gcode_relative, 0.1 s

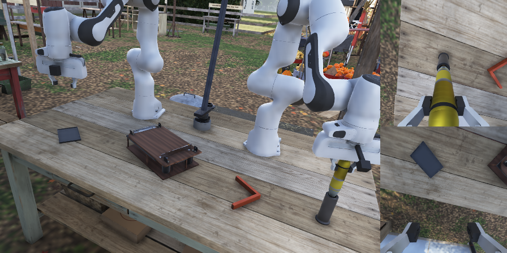R 560 -401 305, 0 0 -100, -26 97 0, 70. L 428 659 219, 0 1 -100, 32 -95 -1, 33. Camera 1263 511 648, -82 -38 -43, -45 89 8

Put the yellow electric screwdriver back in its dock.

T2 G91 G1 X0.3 Y0.0 Z-2.6 A0.0 B0.0 C0.0 S0.0
